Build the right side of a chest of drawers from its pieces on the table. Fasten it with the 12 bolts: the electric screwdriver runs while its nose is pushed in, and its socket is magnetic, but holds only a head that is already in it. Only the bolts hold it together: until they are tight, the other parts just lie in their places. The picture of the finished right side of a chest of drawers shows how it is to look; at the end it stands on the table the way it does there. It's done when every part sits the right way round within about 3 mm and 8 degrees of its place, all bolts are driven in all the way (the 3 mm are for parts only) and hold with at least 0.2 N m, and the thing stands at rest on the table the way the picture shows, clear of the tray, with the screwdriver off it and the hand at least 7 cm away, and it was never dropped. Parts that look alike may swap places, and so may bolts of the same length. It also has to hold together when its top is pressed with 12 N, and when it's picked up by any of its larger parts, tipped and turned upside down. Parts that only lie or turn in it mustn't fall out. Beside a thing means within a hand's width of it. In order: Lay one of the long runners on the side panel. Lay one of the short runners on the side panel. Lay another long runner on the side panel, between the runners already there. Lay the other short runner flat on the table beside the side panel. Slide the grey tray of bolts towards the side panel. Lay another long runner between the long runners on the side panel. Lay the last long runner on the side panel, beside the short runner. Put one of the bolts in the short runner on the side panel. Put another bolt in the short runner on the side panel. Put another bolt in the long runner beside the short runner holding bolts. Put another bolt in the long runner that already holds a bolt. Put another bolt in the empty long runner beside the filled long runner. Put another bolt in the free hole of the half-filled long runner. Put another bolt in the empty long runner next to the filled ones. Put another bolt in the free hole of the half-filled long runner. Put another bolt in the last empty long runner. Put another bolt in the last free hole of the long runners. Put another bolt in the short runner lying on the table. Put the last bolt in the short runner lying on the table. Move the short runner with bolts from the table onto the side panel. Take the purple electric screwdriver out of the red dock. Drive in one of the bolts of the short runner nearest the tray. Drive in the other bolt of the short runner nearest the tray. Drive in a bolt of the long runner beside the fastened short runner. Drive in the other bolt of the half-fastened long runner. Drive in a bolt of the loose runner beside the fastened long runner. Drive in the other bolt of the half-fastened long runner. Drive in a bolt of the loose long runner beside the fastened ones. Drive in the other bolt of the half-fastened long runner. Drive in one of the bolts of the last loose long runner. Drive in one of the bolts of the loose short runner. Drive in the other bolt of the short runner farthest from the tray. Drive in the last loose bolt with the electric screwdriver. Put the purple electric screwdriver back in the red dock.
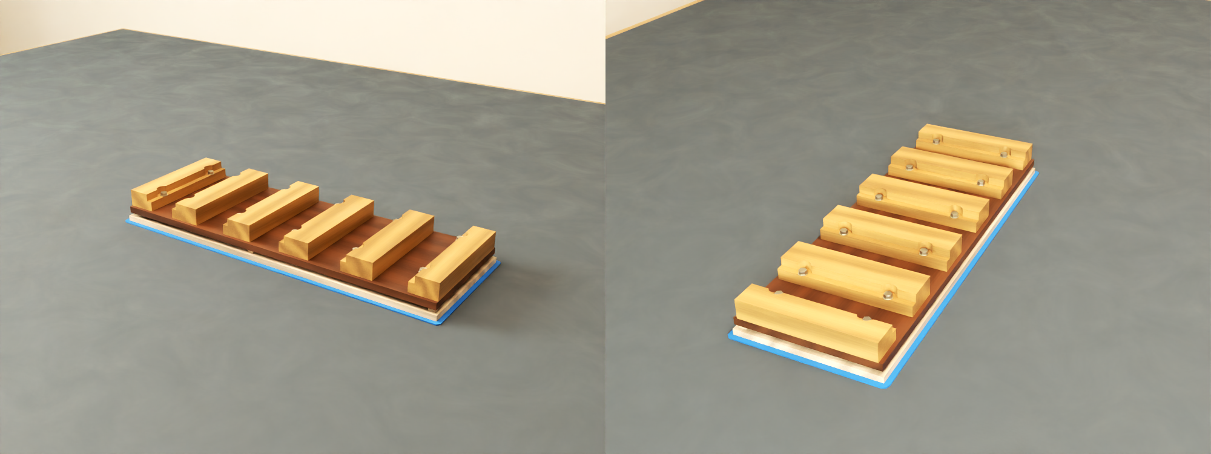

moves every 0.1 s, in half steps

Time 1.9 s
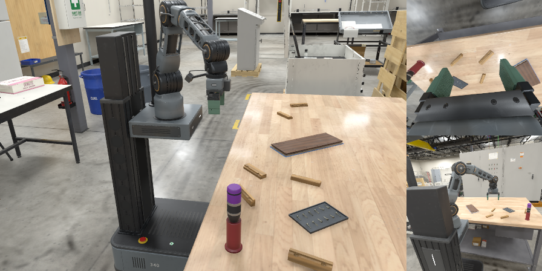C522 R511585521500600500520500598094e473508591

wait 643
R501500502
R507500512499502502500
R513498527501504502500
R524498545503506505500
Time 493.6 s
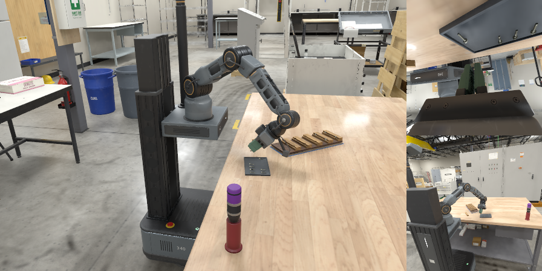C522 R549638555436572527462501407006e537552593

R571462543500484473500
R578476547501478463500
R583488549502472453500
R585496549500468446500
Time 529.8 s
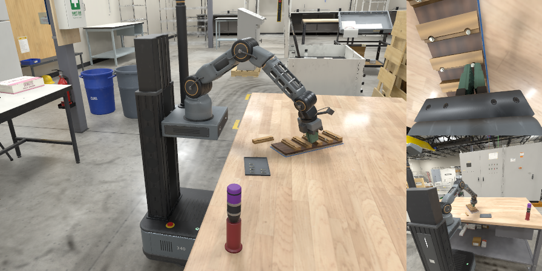C522 R620644579530594512538500408006e546547610

R500506500
hold
hold
R498500499
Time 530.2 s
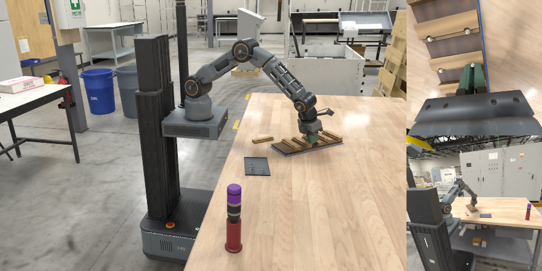C522 R620644579530594512538500408006e547548609

hold
R501500498
R502500499
R502502501
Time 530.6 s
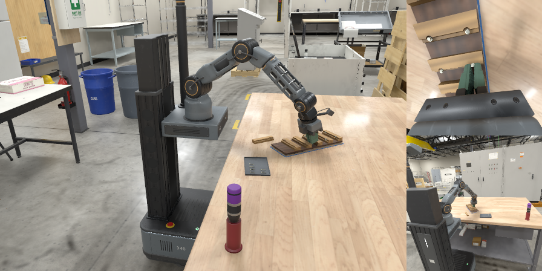C522 R620644579530594513538500408006e547548609

hold
R499502502
hold
R500502500
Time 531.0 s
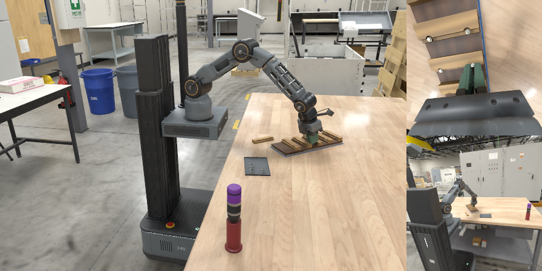C522 R620645579530594512538500408006e547548609

R500502500
hold
hold
hold
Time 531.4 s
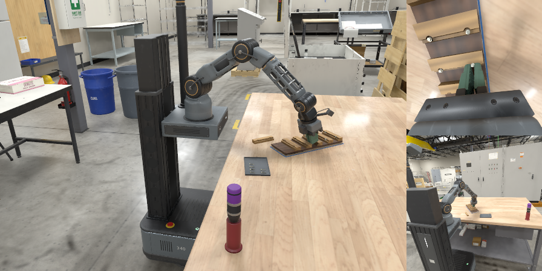C522 R620645579531594512538500408006e547548609

hold
hold
hold
hold
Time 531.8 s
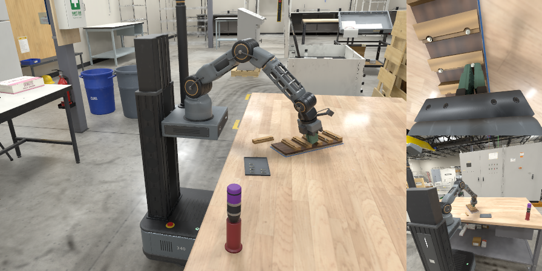C522 R620645579531594512538500408006e547548609

hold
hold
hold
R500502500502500501514
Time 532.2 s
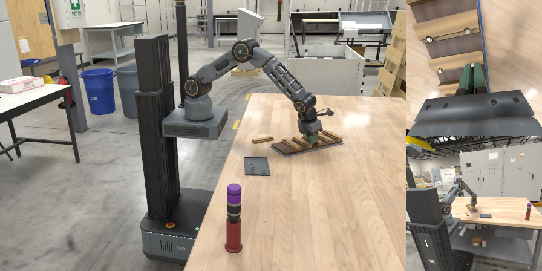C522 R620645579531594512538500408006e547548609

R500502500502500501505
hold
hold
hold
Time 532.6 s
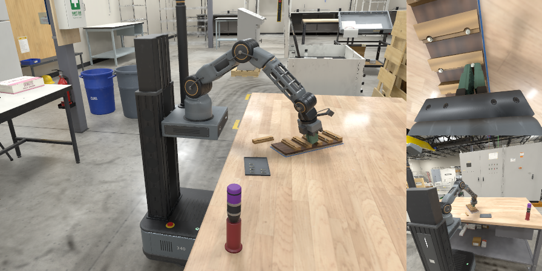C522 R620645579531594513538501408006e547548609

hold
hold
hold
hold
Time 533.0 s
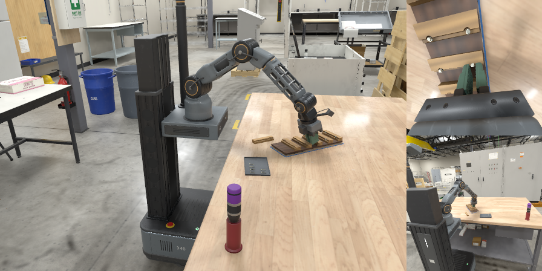C522 R620645579530594513538501408011e547548609

hold
hold
hold
hold
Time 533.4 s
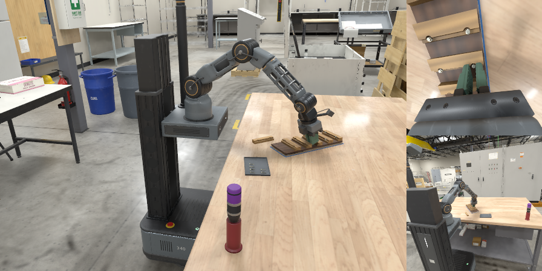C522 R620645579530594513538501408011e547548609

hold
hold
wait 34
R500496500
R500492500
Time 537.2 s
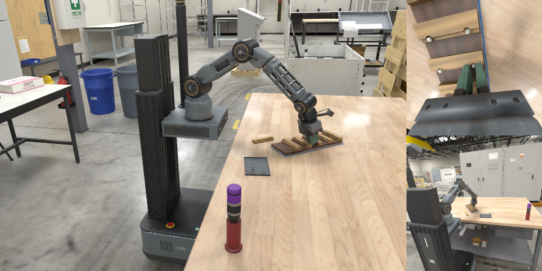C522 R620645579530594513538501408011e547548609

R500486500
R498482499
R498482499498500499500
R497486497496498499505
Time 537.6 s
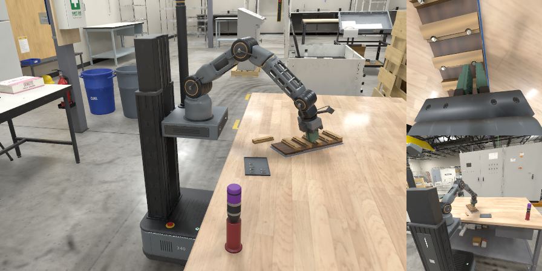C522 R620642579531594513538500408011e546546610

R488490492492490498500
R478492483488480498500
R463494472480468498500
R452496464474458496497
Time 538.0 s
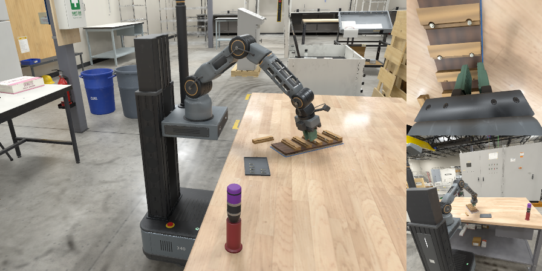C522 R615640576531595508550491414016e543543610

R445500460468450494500
R444502458466448494500
R442504457466446494500
R441504459468448496500
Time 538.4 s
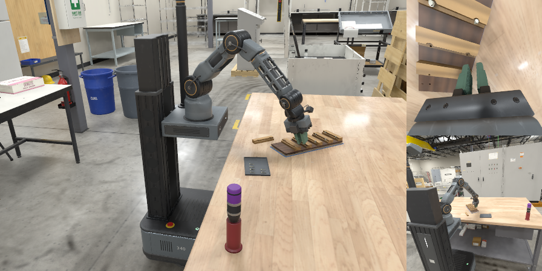C522 R604640567534594498577471442013e536538608

R445502460468450496500
R449502463468450494500
R452502466470454495500
R455502469474458496500
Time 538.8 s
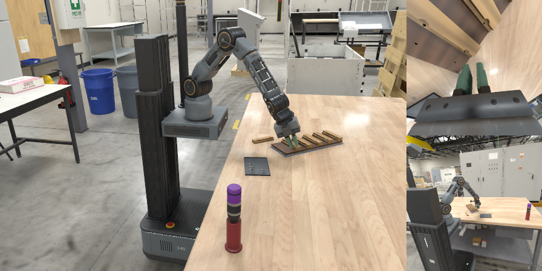C522 R594641560539592491588460475013e530535607

R459502471476460497500
R461502471476462497500
R462500474476464497500
R463500476476464497500
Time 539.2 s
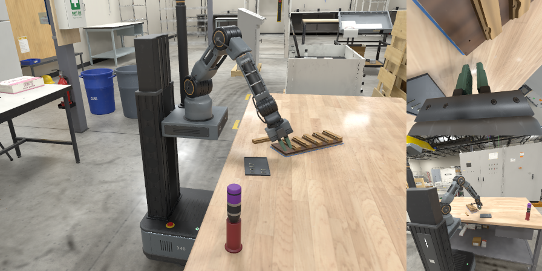C522 R584641553545588486589456511013e525534604

R460500473476464495500
R459502471476462495500
R455500469474458496500
R453502469472456496500
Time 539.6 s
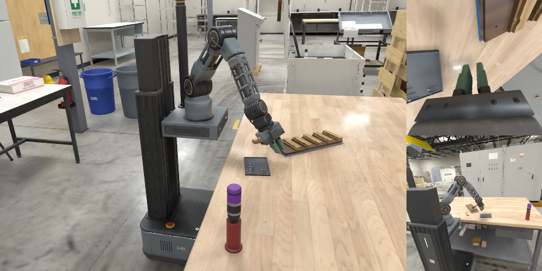C522 R577641548551584484582457538013e520533601

R450502466470452495500
R449502463468450496500
R447502463466448496500
R444504464466446494500
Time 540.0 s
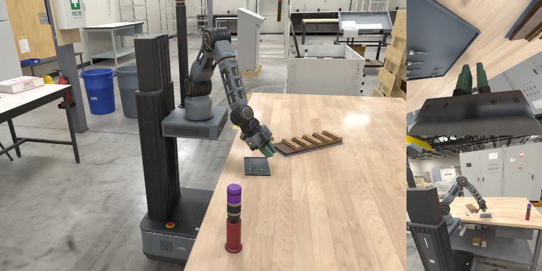C522 R566641541559579485562467572013e514535595

R443504461466446494500
R443502460466446494500
R447500463468450494500
R451500470472456496500
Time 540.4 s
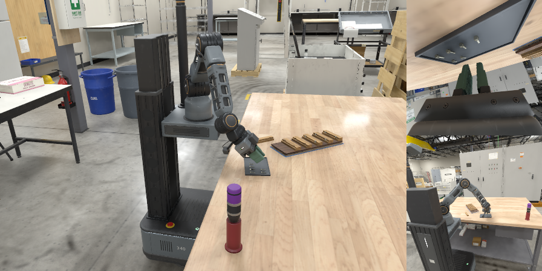C522 R553642532568573492524488596013e506539588

R463500478478466497500
R476502484486478498500
R488502492492488500500
hold
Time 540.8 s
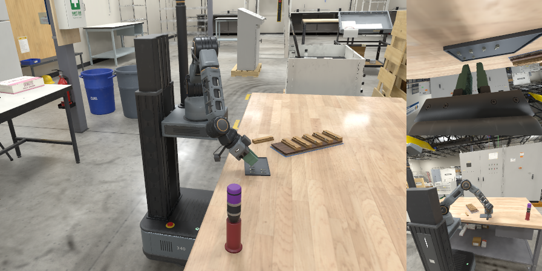C522 R548642529571571496506499600013e503542585

hold
hold
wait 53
R500502500
R500506500
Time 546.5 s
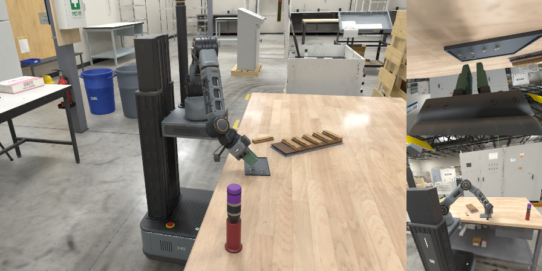C522 R547642529570571496505500600013e503542585

R501514498
R501518498
R500520500
R499518502
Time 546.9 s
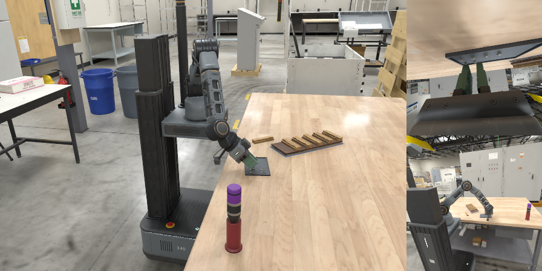C522 R547645529570571496505500600013e503544583

R499514502
R500510500
R500508500
hold
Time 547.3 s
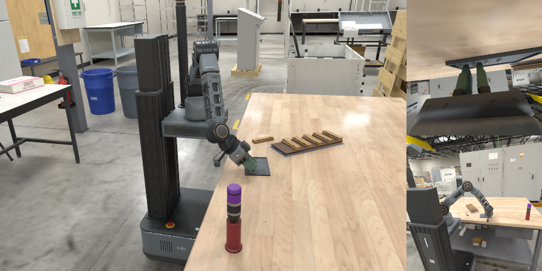C522 R547648529570571496505500600013e503545582

hold
R499500502501500498487
hold
hold
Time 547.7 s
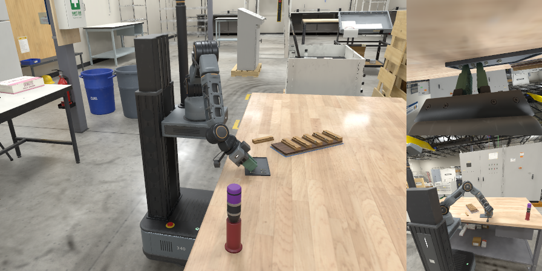C522 R547648529571570496505500600013e503546582

hold
hold
hold
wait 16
R500498500
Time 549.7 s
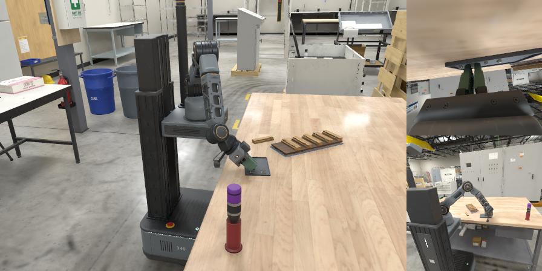C522 R547648529571570496505500600006e503546582

R500490500
R500484500
R502484501
R507486504504504501500
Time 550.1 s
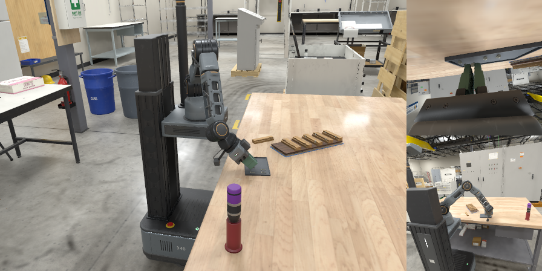C522 R547646529571570496505500600006e503544583

R514484510510514503500
R523484515516526503500
R533484523524538505500
R542488527530546505500
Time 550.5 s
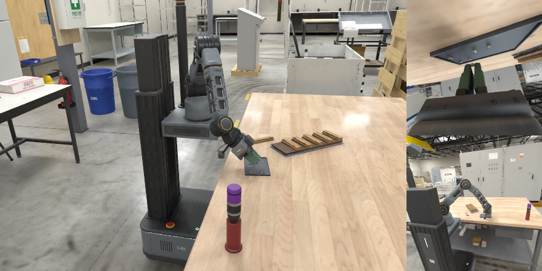C522 R552642532568573492523489597006e506540587

R547492531532550506500
R549496532534552506500
R548498534534554506500
R548496536534554506500
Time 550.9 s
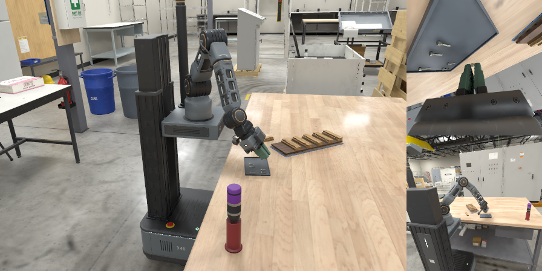C522 R562641539561578486557470577006e512535594

R546496535534554506500
R544496532532550506500
R541496531530548505500
R539494529530546505500
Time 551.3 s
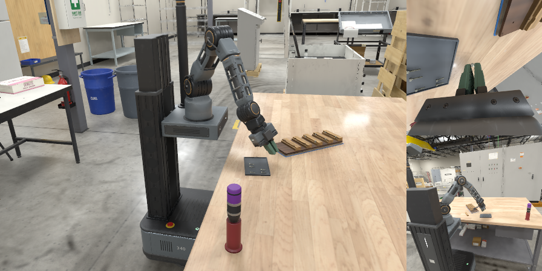C522 R571641546552584484580458543006e518533600

R536494526528544504500
R532496525526540504500
R532498525526540504500
R534498527526540504500
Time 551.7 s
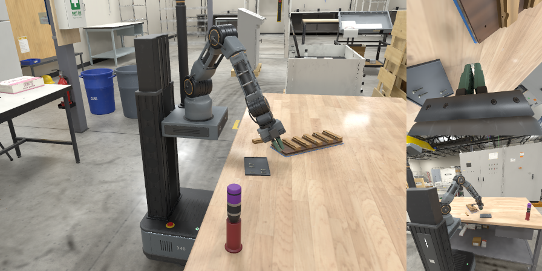C522 R578640551545588486589456509006e522532603

R535500530526540504500
R535498530526542504500
R539498531528546504500
R543496532530548505500
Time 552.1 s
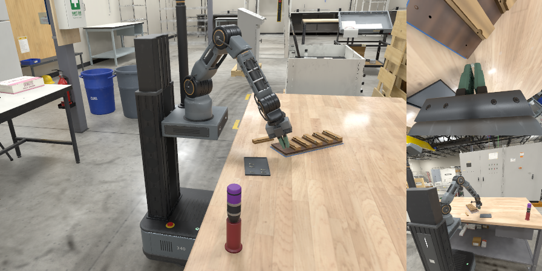C522 R586639557538592491588461474006e527533606

R545496537534550506500
R545494537534552506500
R547496537534556506500
R548498536534556506500
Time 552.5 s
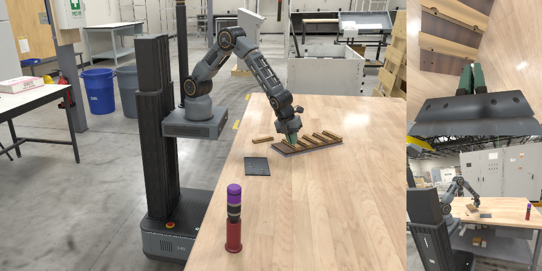C522 R594639564533595499575473440006e532535608

R548498536534554504500
R544500532532548504500
R536504526526540504500
R525508520518528503500
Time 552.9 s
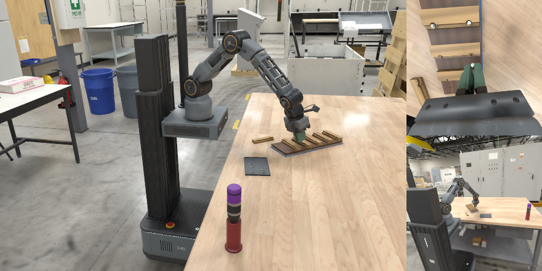C522 R604639571530595510546495411006e537539608

R515508513510518501500
R506508506506508500500
hold
R500500500500502500500
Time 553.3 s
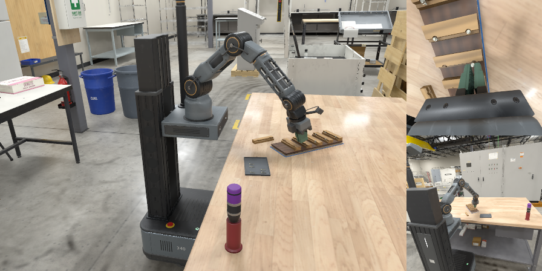C522 R606640573531594513539500408006e539541608

hold
R500500500
hold
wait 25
R500504500
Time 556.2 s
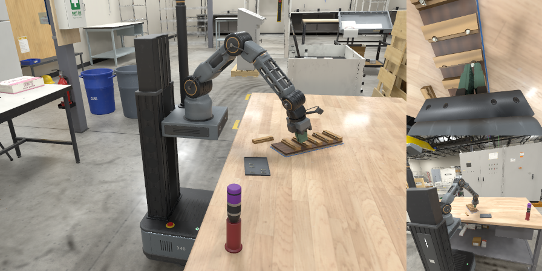C522 R606640573531594512538500407006e539541608

R502510501
R502514501
R500514500
R500512500
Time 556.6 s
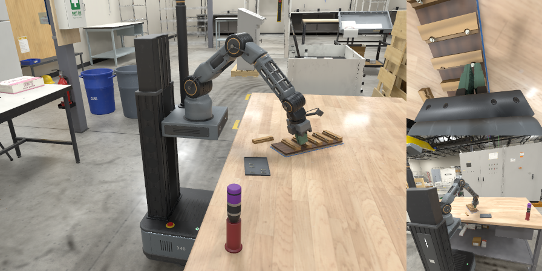C522 R607643573531594512538500407006e539542607

R502508501
R501504502
R499502504
R498502501
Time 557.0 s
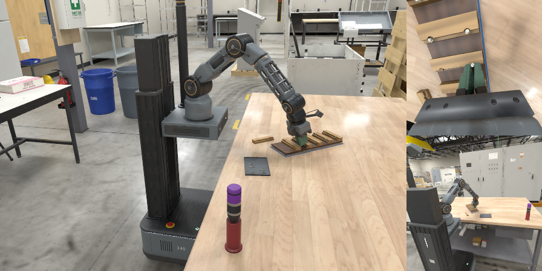C522 R607644573531594512538500407006e540542607

R499502498
hold
R502500499
hold
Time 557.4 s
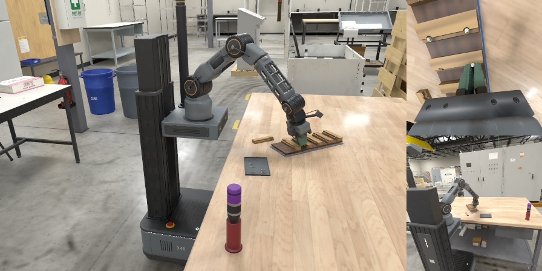C522 R606644573531594512538500407006e540543607

R501502502
hold
hold
R500502500
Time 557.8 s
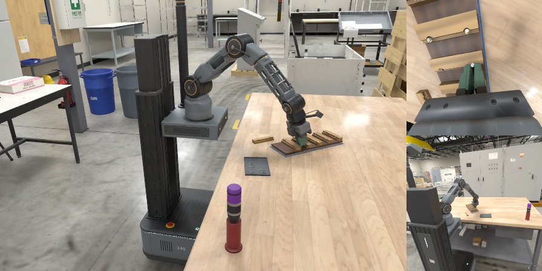C522 R607644573531594512538500407006e540543607

R501502498
R501502498
hold
hold
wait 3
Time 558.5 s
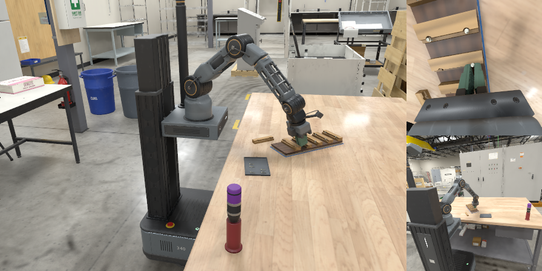C522 R607645573531594513538500407006e540543607

hold
R500502500
hold
R502504501
